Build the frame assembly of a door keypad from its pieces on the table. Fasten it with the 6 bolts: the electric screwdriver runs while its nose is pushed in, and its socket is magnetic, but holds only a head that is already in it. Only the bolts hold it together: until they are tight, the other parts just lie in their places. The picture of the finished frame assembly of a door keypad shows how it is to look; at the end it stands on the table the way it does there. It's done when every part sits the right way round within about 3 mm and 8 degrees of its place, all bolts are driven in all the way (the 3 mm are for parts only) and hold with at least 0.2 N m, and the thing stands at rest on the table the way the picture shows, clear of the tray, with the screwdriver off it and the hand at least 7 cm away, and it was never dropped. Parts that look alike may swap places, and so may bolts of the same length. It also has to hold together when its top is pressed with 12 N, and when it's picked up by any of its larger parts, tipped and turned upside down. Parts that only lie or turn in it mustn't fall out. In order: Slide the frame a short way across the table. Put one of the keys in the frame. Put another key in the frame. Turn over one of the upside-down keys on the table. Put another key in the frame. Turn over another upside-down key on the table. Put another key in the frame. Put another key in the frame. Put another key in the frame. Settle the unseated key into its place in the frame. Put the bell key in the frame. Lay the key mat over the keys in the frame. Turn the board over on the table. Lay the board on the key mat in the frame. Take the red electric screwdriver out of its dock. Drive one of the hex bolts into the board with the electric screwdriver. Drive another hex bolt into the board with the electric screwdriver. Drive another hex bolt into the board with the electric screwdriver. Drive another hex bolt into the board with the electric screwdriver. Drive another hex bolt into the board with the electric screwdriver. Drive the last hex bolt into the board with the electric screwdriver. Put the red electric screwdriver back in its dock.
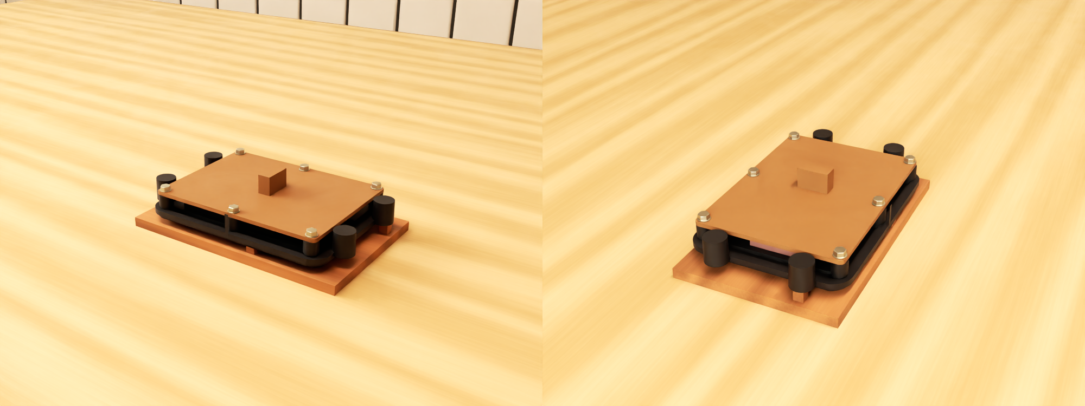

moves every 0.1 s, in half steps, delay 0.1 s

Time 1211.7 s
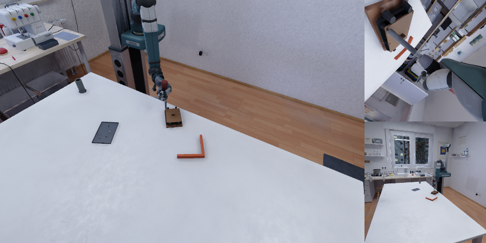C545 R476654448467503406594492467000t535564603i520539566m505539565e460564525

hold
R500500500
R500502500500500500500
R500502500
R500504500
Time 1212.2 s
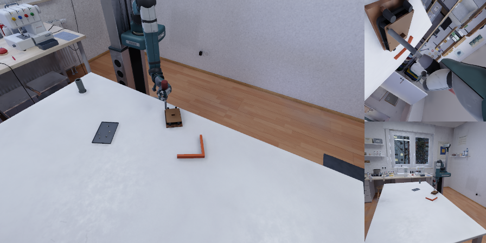C545 R476654448467502406594492467000t535564603i520539566m505539565e460564525

hold
hold
hold
hold
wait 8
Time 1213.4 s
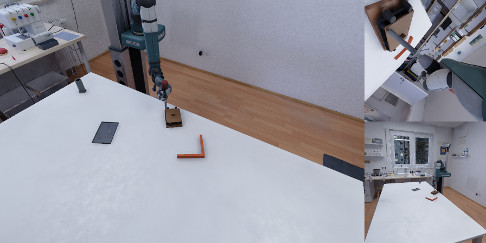C545 R476654447467502406594492467000t535564603i520539566m505539565e460564525

hold
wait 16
R498502501
hold
hold
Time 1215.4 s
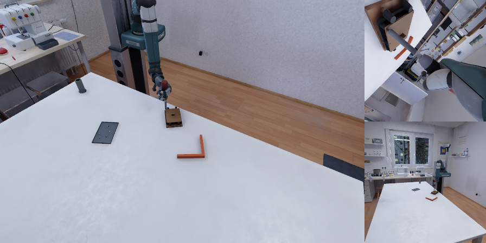C545 R476654447467502406594492467000t535564603i520539566m505539565e460564525

hold
hold
hold
hold
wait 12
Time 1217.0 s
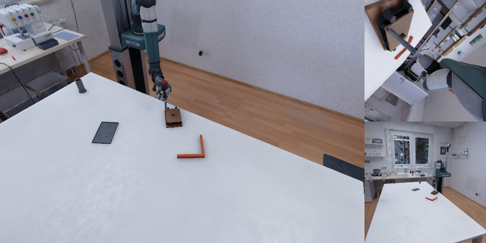C545 R476654447467502406594492467000t535564603i520539566m505539565e460564525

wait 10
Ri502509492
hold
R500498500
R502496499
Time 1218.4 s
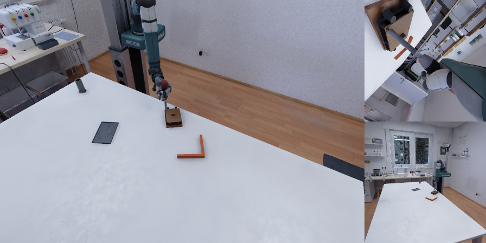C545 R476654447467502406594492467000t535564603i520539566m505539565e460564525

hold
hold
R498500501
Ri501509491
R500502500
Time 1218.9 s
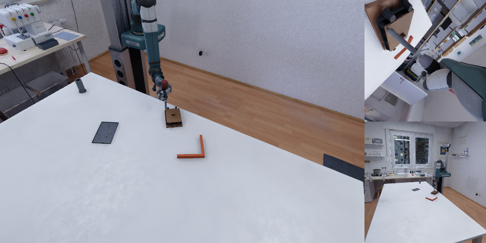C545 R476654447467502406594492467000t535564603i521539566m506539565e460564525

R500504500
hold
hold
hold
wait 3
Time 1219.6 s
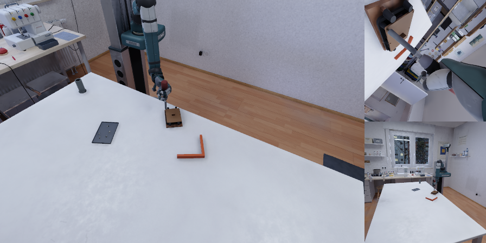C545 R476654447467502406594492467000t535564603i520539566m505539565e460564525

hold
hold
hold
Rm500508492
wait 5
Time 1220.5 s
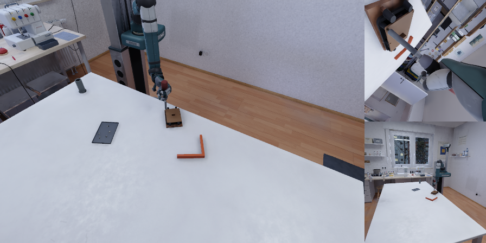C545 R476654447467502406594492467000t535564603i520539566m505539565e460564525

hold
hold
hold
hold
Ri501508491
hold
hold
hold
Rm501508493
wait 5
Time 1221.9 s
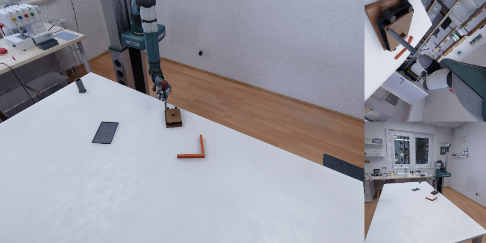C545 R476654447467502406594492467000t535564603i520539566m506539565e460564525

R501502502
hold
hold
hold
Ri502509491
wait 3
R500502500m500509494
hold
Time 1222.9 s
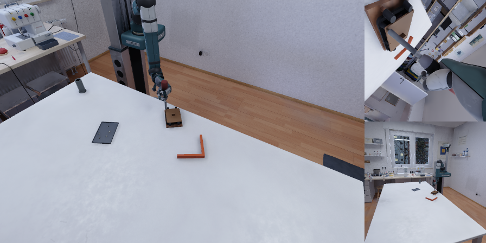C545 R476654447467502406594492467000t535564603i520539566m506539565e460564525

hold
hold
Rm500508493
hold
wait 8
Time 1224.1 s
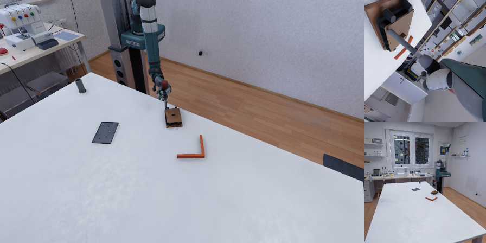C545 R476654447467502406594492467000t535564603i520539566m505539565e460564525

hold
Ri501509491
hold
hold
hold
Rm501508492
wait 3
R500498500
R500496500
R501496502m500508493
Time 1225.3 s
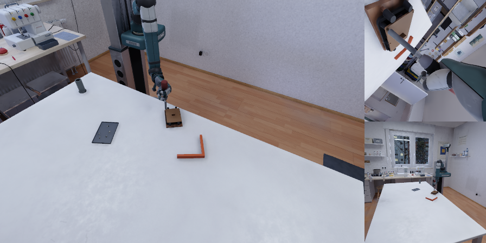C545 R476654447467502406594492467000t535564603i520539566m506539565e460564525

hold
hold
R500500500
R500502500
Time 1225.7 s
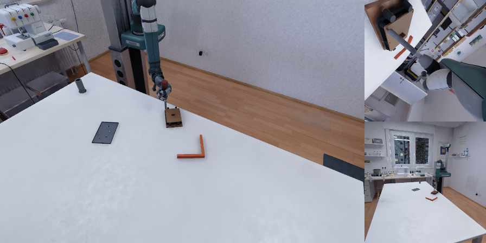C545 R476653448467502406594492467000t535564603i520539566m505539565e460564525

R500504500
hold
hold
hold
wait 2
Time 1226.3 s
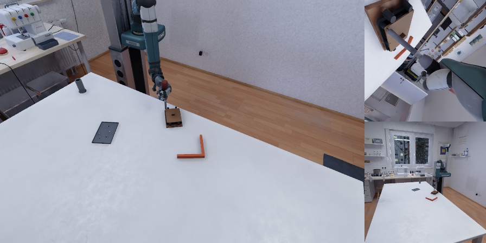C545 R476654448467502406594492467000t535564603i520539566m505539565e460564525

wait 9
Ri502509492
hold
hold
hold
hold
hold
hold
hold
